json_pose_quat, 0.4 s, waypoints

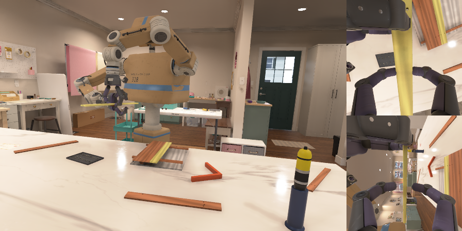R 343 128 267, 0 100 0, -1 0 -100, 30, tips 0 -24 130, 0 23 130. L 424 120 257, 0 1 -100, -4 100 1, 26, tips 0 22 129, 0 -21 130. Base. Camera 1051 898 378, -81 -56 -16, -58 82 4
{"right": {"position": [0.343, 0.128, 0.267], "rotation": [0.707, -0.707, 0.002, 0.002], "gripper": 0.030, "thumb": [0.000, -0.024, 0.130], "index": [0.000, 0.023, 0.130]}, "left": {"position": [0.424, 0.120, 0.257], "rotation": [0.000, -0.018, 1.000, 0.003], "gripper": 0.026, "thumb": [0.000, 0.022, 0.129], "index": [0.000, -0.021, 0.130]}, "base": [0.000, 0.000, 0.000]}

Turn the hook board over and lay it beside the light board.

{"right": {"position": [0.344, 0.125, 0.267], "thumb": [0.000, -0.023, 0.130], "index": [0.000, 0.024, 0.131]}, "left": {"gripper": 0.011, "thumb": [0.000, 0.010, 0.124], "index": [0.000, -0.002, 0.120]}}
